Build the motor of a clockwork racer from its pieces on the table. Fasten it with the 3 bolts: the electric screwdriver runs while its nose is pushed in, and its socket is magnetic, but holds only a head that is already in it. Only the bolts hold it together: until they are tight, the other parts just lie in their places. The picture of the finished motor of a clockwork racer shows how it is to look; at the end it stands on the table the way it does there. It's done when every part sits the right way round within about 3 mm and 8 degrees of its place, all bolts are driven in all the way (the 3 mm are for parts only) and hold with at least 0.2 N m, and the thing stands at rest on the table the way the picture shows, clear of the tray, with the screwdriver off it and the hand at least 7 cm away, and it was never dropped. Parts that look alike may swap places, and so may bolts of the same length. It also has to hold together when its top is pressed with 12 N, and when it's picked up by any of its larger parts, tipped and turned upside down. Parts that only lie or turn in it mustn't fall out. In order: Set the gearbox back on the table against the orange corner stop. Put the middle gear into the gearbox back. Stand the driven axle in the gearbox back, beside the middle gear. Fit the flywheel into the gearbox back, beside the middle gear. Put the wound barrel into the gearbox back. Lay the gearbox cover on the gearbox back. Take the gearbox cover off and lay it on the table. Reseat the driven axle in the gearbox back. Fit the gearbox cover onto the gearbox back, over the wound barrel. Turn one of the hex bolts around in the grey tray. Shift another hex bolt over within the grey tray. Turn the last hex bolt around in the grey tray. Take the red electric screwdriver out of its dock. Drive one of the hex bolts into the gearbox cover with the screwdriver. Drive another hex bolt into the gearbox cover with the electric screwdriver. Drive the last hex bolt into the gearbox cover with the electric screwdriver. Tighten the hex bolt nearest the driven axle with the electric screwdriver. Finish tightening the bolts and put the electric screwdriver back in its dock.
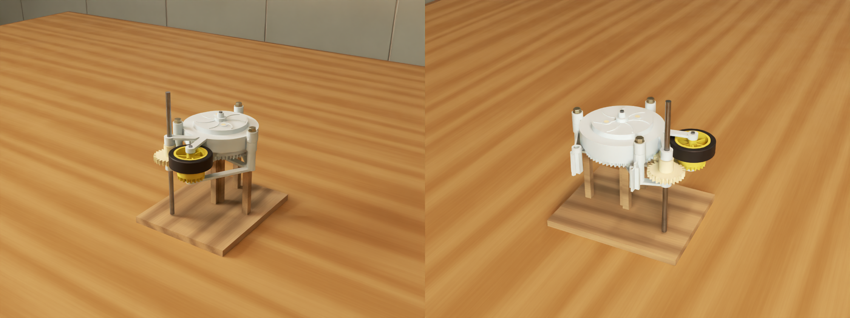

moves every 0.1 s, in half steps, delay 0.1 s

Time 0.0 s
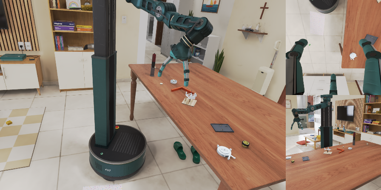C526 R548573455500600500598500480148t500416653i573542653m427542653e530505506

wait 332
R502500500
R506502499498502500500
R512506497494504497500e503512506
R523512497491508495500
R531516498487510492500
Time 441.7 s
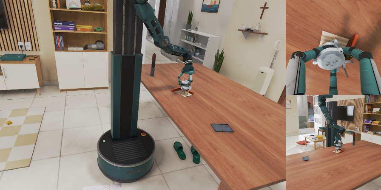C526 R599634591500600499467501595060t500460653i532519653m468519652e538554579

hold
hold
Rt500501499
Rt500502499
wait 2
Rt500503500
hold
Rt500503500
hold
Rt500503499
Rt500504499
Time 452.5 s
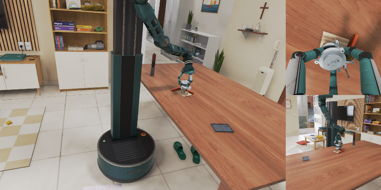C526 R599634591500600499467500595058t500462652i532519653m468519652e538554579

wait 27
Rt500501499
hold
hold
hold
hold
Rt500500501
hold
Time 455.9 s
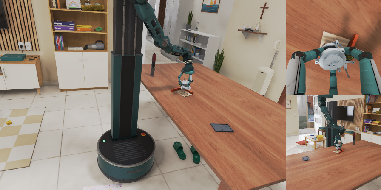C526 R599634591500600499467500595058t500463652i532519653m468519652e538554579

hold
hold
hold
hold
Rt500499500
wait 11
Rt500501500
hold
hold
hold
hold
hold
hold
hold
hold
hold
Rt500500499
hold
hold
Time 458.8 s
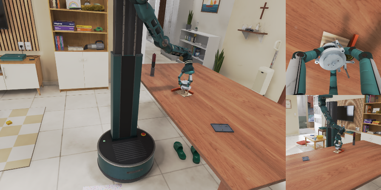C526 R599634591500600499467501595058t500463652i532519653m468519652e538554579

hold
Rt500500501
hold
hold
hold
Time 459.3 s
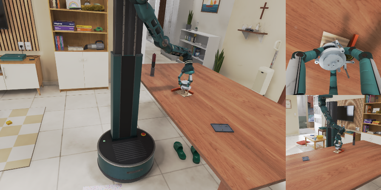C526 R599634591500600499467500595058t500463652i532519653m468519652e538554579

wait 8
R500500498
R500496496
R503496494
R503498494
R503498492
R503498492
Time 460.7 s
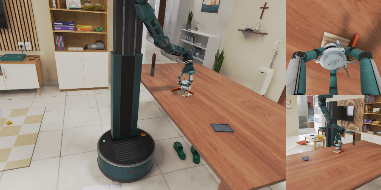C526 R599634590500600499467500595058t500463653i532519653m467519652e538554579

R501500494
R500500496
hold
hold
hold
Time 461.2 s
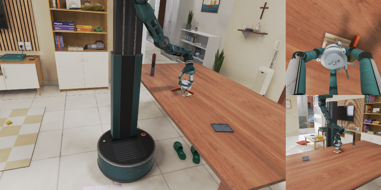C526 R599634589500600499467500595058t500463653i533519653m467519652e538554578

Rm501499501
hold
hold
Rm501500500
Rm500500499
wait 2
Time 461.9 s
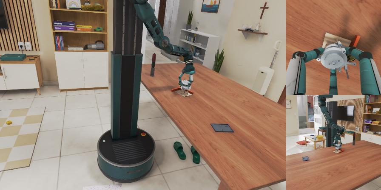C526 R599634589500600499467500595058t500463653i533519653m467519653e538554578

hold
hold
hold
hold
hold
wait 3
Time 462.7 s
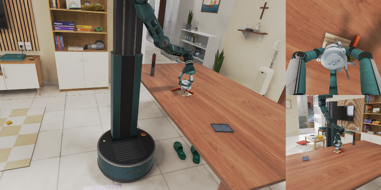C526 R599634589500600499467500595058t500463653i533519653m467519652e538554578

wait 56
R500502500500502500500
R502502500500504500500
R502502500500504500500
R500504500500504500500t500498500i501501500m499501500
R500504500500504500500
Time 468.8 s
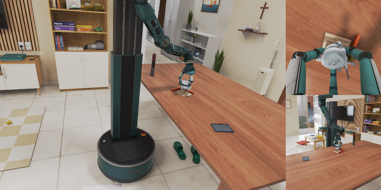C526 R600634589500600499469501595058t500463653i533519653m467519652e539553578

R500502500500504500500
R500502500500504500500
R500504500500504500500t500498500i502501500m498501500
R500504500500504500500
R498502500500506500500
